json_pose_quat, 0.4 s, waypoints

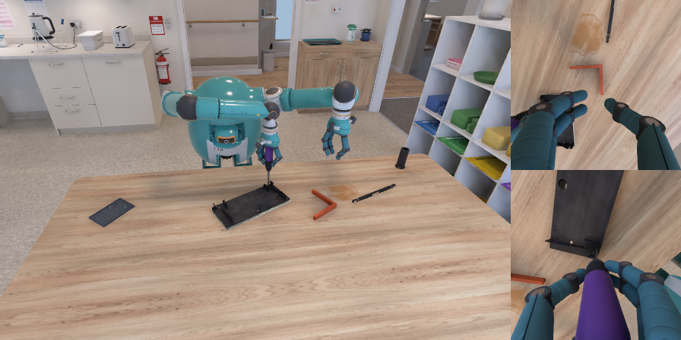R 366 164 908, -5 1 -100, -71 -70 3, 24, tips 0 -20 144, 12 20 146, -12 21 146. L 522 379 1022, 0 0 -100, 91 41 0, 24, tips 0 21 145, 12 -20 147, -12 -20 147. Base. Camera 1442 -44 1586, -83 12 -55, 14 99 0
{"right": {"position": [0.366, 0.164, 0.908], "rotation": [0.004, 0.922, -0.386, -0.028], "gripper": 0.024, "thumb": [0.000, -0.020, 0.144], "index": [0.012, 0.020, 0.146], "middle": [-0.012, 0.021, 0.146]}, "left": {"position": [0.522, 0.379, 1.022], "rotation": [0.000, -0.545, -0.838, -0.001], "gripper": 0.024, "thumb": [0.000, 0.021, 0.145], "index": [0.012, -0.020, 0.147], "middle": [-0.012, -0.020, 0.147]}, "base": [0.000, 0.000, 0.000]}

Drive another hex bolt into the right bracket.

{"right": {"position": [0.366, 0.164, 0.890], "rotation": [0.006, 0.922, -0.386, -0.028], "gripper": 0.009, "thumb": [0.000, 0.008, 0.130], "index": [0.012, -0.001, 0.138], "middle": [-0.012, -0.004, 0.135]}, "left": {"thumb": [0.000, 0.022, 0.145], "index": [0.012, -0.020, 0.146], "middle": [-0.012, -0.021, 0.147]}}
